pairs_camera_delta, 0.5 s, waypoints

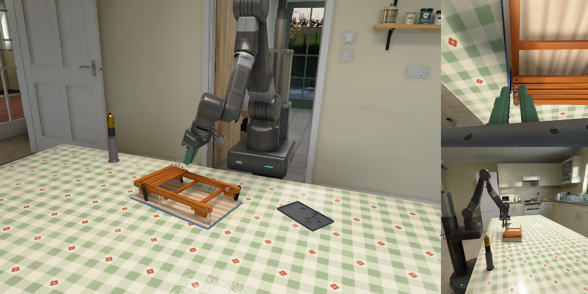R -112 46 1118, -36 78 51, -50 30 -81, 13. Base. Camera 504, 3 -95 -31

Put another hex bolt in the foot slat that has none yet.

position x=+63 y=-6 z=-25 rotation rx=+13.6 ry=-26.1 rz=-13.5 | base forward=+0 left=+0 turn_left=+0.0
